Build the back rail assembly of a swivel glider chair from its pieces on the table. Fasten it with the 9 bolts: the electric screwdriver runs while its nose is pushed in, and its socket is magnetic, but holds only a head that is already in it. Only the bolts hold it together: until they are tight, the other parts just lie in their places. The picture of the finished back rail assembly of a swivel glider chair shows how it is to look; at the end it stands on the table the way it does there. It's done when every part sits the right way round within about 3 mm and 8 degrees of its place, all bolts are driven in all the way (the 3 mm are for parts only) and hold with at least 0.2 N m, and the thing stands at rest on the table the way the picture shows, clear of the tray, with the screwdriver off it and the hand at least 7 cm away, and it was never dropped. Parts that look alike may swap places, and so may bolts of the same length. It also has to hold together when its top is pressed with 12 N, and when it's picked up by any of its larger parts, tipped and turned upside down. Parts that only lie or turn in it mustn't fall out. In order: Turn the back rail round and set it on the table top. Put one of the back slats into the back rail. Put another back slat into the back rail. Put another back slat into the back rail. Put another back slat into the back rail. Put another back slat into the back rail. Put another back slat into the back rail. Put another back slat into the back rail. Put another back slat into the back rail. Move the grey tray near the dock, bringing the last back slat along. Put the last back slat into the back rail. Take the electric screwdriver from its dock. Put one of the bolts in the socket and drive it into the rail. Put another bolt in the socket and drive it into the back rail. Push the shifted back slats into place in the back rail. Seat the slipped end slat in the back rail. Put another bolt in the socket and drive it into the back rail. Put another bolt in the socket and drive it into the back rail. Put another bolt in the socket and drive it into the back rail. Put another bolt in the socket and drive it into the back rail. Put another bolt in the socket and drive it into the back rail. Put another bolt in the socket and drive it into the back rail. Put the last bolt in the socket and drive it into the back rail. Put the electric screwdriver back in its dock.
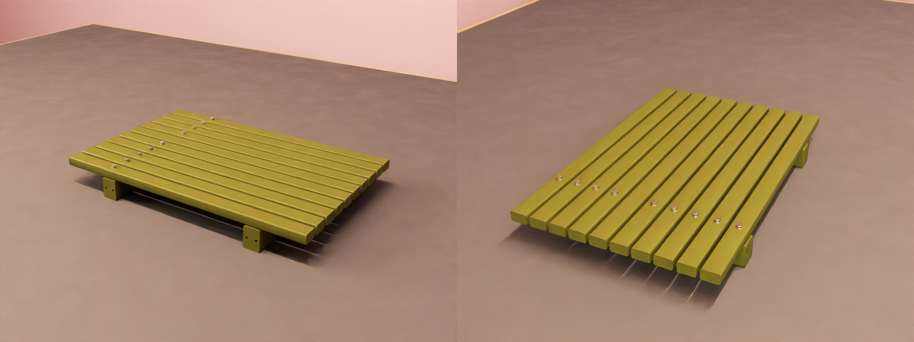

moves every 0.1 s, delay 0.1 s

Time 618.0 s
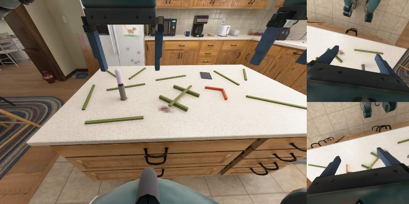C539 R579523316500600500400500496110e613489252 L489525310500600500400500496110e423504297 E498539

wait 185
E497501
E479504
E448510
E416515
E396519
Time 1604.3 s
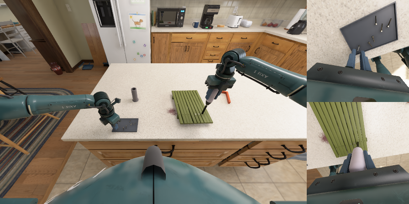C545 R580597354500600502600500503033e617549288 L446634331500600500581500442014e390550291 E500545

R500506500
L501501501500500500486
L502503502
L504506504
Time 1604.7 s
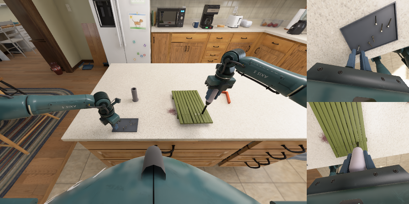C545 R580597354500600502600500503033e617549288 L446634332500600500581500442012e390550291 E500545

R500506500 L505507506
L505508506
L503508504
R500506500 L501507502
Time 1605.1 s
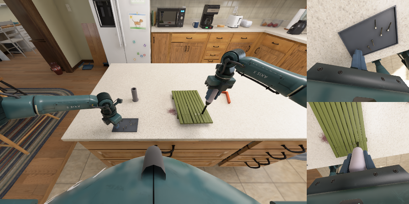C545 R580597354500600502600500503033e617549288 L448637334500600500581500441000e392552293 E500545

L500504501
hold
R500506500 L500503501
L502503503
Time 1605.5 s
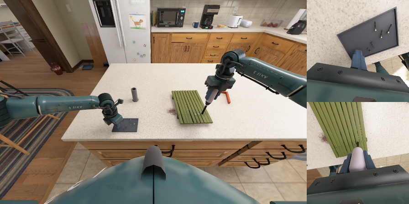C545 R580597354500600502600500503033e617549288 L449638334500600500581500442000e393552293 E500545

R500506500 L503504504
L503504504
R500507500 L503504504
L503503504
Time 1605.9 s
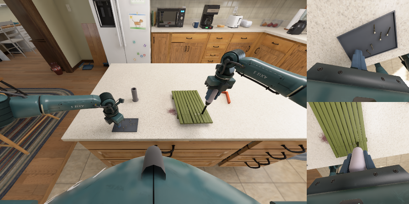C545 R580598354500600502600500503033e617549288 L450638336500600500581500441000e394553295 E500545

L502502502
L501501501
L501498500
L500494500500500500514
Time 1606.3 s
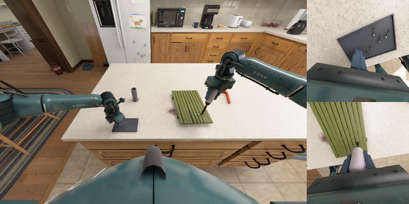C545 R580598354500600502600500503033e617549288 L450638337500600500581500442000e395553295 E500545

L497492497500502500500
L495493494500503500500
L493494493500503500500
L494495493500503500500
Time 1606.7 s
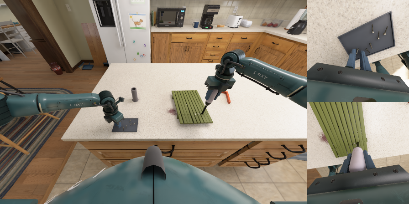C545 R580598354500600502600500504033e617549288 L449635335500600500579500439014e392551293 E500545

R500506500 L496497495
L499499498499501500500
R500507500
hold
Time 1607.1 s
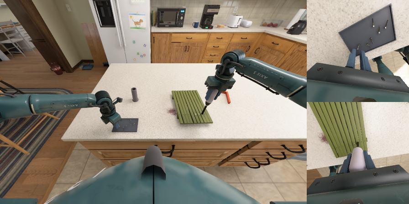C545 R580598354500600502600500503033e617549288 L448634333500600500578500437014e391550292 E500545

hold
L500501501
hold
hold
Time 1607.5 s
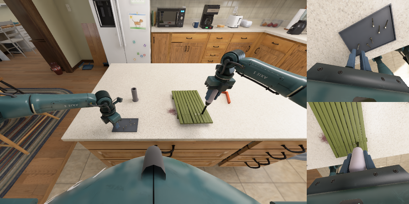C545 R580598354500600502600500503033e617549288 L448634333500600500578499437014e391550292 E500545

hold
hold
hold
hold
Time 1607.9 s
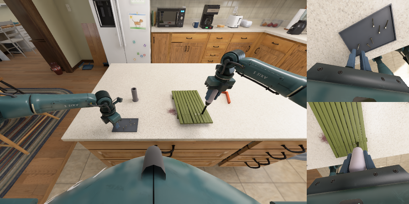C545 R580598354500600502600500503033e617549288 L448634333500600500578499437014e391550292 E500545

hold
hold
hold
hold
